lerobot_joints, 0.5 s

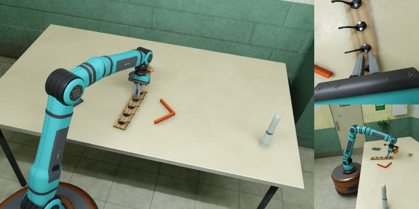R joints -3 22 89 -4 88 -13, 779 24 44, -33 -9 -94, -28 96 1, 12. Base. Camera -185 -755 1199, 59 39 -71, 59 -80 5
{"j1.pos": -3.1, "j2.pos": 21.8, "j3.pos": 89.4, "j4.pos": -4.0, "j5.pos": 88.5, "j6.pos": -12.6, "grip.pos": 11, "forward.pos": 0.0, "left.pos": 0.0, "turn_left.pos": 0.0}

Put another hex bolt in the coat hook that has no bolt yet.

{"j1.pos": -3.4, "j2.pos": 20.8, "j3.pos": 87.7, "j4.pos": -2.9, "j5.pos": 92.1, "j6.pos": -16.6, "grip.pos": 11, "forward.pos": 0.0, "left.pos": 0.0, "turn_left.pos": 0.0}
